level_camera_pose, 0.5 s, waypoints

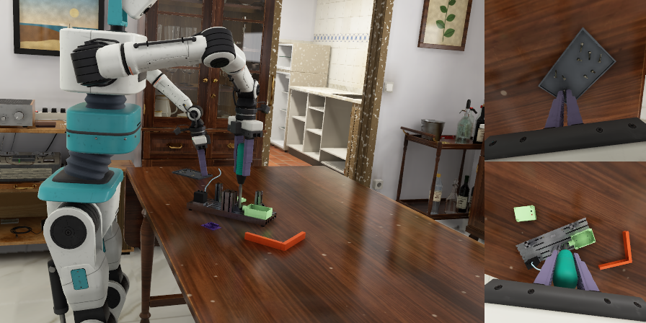R 26 370 1572, 1 100 1, 57 1 -82, 37. L -126 515 2095, 20 98 4, -21 0 98, 8. Base. Camera 1292, 2 21 98, 100 -7 0
R506593643501600501557501418037 L469629774520598504479500598008 B500500500

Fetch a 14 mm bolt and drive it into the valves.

R506592643501600501557501418000 L469629774520598504479500598007
